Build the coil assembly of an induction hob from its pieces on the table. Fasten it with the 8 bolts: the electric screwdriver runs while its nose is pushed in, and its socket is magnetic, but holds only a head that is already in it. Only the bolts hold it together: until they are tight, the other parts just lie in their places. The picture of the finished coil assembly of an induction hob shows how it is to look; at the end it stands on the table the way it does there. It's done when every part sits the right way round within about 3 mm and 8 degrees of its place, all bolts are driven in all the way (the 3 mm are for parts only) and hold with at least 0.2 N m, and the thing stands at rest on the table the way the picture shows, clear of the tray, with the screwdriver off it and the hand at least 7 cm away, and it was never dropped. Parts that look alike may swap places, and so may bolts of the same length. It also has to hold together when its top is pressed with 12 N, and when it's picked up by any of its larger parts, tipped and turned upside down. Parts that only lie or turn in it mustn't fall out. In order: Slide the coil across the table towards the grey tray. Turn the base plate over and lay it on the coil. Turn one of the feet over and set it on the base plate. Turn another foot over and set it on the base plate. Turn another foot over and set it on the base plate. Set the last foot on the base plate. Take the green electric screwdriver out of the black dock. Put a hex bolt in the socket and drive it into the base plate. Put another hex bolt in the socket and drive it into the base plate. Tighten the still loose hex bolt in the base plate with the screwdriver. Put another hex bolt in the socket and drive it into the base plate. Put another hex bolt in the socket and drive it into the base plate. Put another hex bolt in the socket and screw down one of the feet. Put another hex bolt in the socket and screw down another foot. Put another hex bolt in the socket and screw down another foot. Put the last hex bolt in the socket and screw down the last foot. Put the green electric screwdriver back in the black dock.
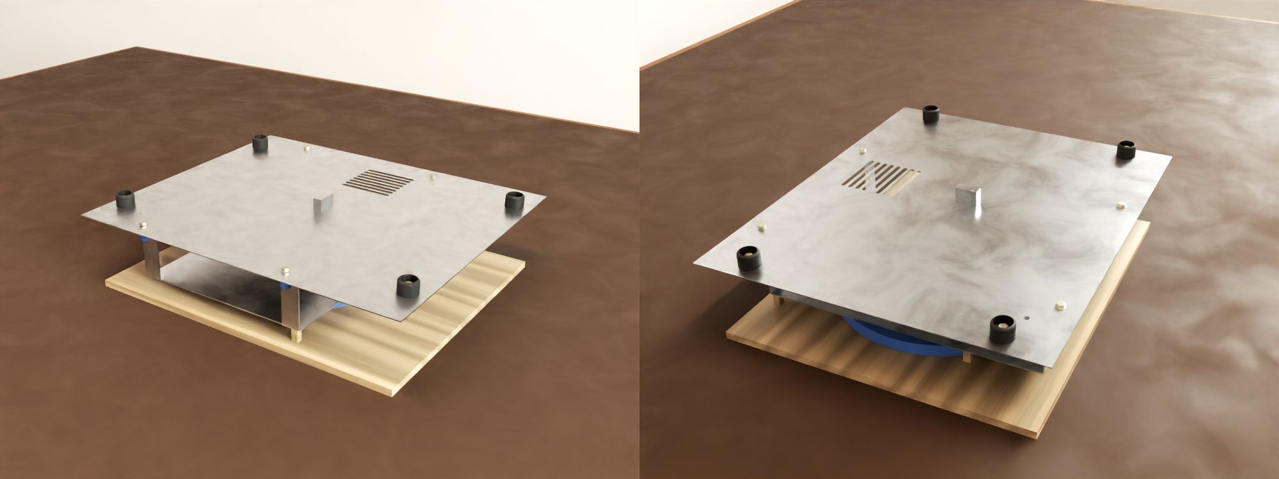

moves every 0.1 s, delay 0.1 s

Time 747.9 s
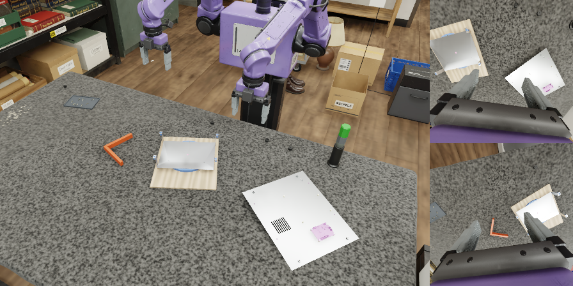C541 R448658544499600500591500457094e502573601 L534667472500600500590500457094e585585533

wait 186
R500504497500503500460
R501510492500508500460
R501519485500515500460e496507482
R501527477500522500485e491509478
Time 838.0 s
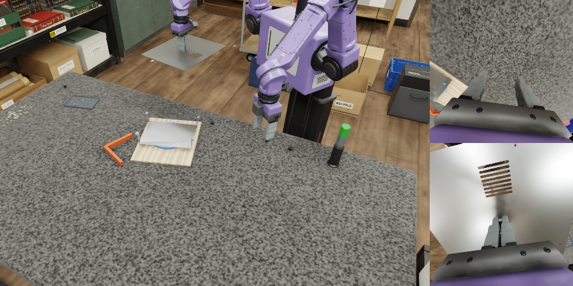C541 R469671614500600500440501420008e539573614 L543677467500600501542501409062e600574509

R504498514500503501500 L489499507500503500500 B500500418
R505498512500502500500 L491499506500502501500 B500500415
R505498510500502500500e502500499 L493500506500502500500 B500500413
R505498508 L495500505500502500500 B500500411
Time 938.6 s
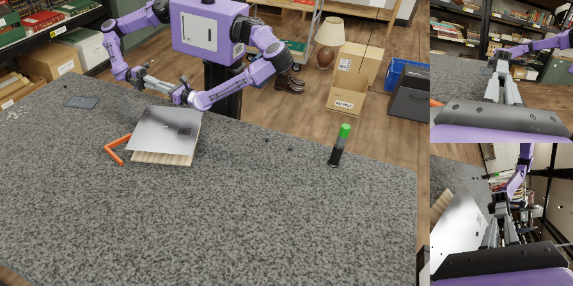C541 R446684550585501447501400500015e374668657 L446683550415499553553499585015e562636524

L500500499500500500500
hold
hold
hold
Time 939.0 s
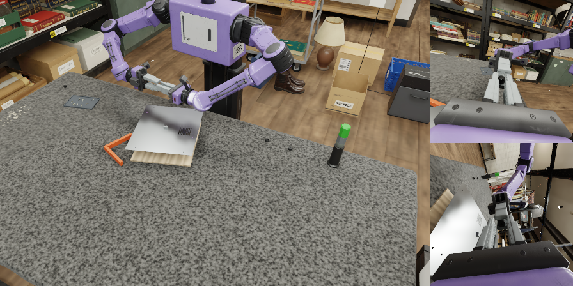C541 R447684550585501447501400500027e374668658 L446683549415499553553499585015e562636524

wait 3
R496500502
R491500505
R483500510 L503500499
R477499514 L508500496
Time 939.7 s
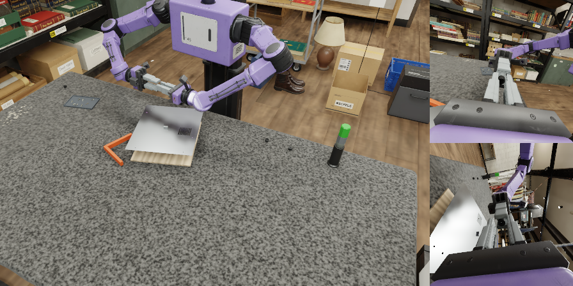C541 R445684551585501447501400500027e374668658 L446683549415499553553499585015e562636523

R473499517 L513499493
R472499518 L516499490
R474498520501496503500 L514500489496502500500
R475497521503491508500 L511501487492505501500
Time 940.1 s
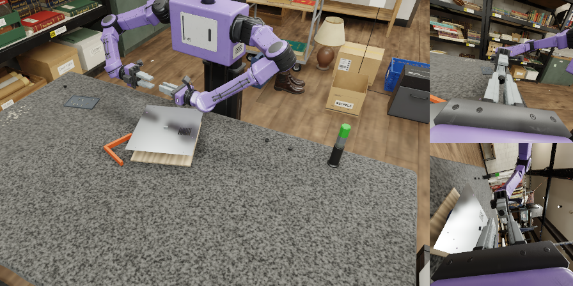C541 R437683556584501447501400500027e373664665 L450683547415499553553499585015e566636524

R472496525505484514500 L508502483485509501500
R467496530507480519500 L507503478480512502500
R461496534510479524500e496478503 L509504471474515502500
R458496536512481528500 L512506467470518503500
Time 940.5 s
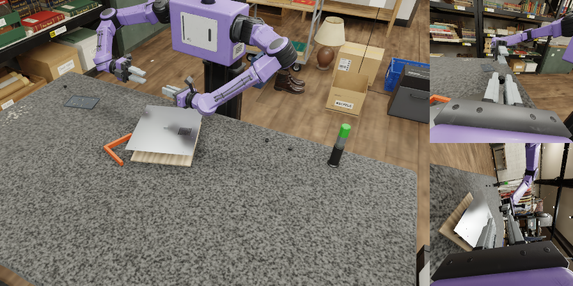C541 R427682565590515460515401496027e371657669 L453683542420506559559512579015e565632525

R457496534515486531500 L514507464468519502500
R457497530516491533500 L515508463467520502500
R458497528516495534500 L515507462466520499500
R459497528515498535500 L515507460466520497500
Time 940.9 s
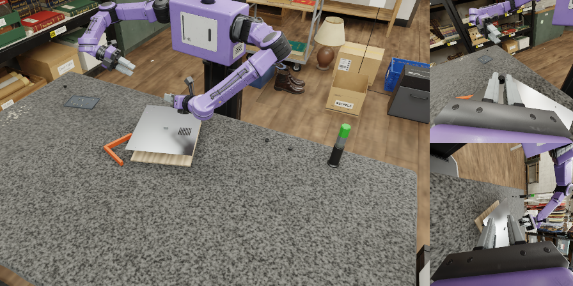C541 R412681577584551481549414486027e370649671 L458686530433528569573540555015e558627524

R459496528514502535500 L515506459466520495500
R460496527513506535500 L516507458466520494500
R461497525511510535500 L516508457466519493500
R462497523510512535500 L515509457467519491500
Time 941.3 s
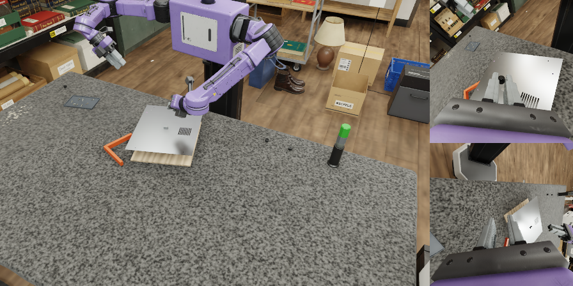C541 R400680586561579492575439475027e371643674 L463688517449554567583552521015e550620525

R464496522508513533500 L515513456467518489500
R467495520507513530500 L515515455467517487500
R471495517506512526500 L516518454466515486500
R477496514505509522500 L516518454467514485500
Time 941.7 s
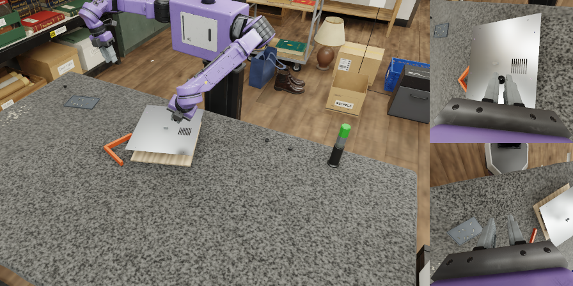C541 R386678595520598496587480456027e372640679 L469692500473585546589540478015e542615527

R485497509503506515500e500502501 L514516457469513486500
L512514461473511487500
L508513471479509490500
L505514481486506493500
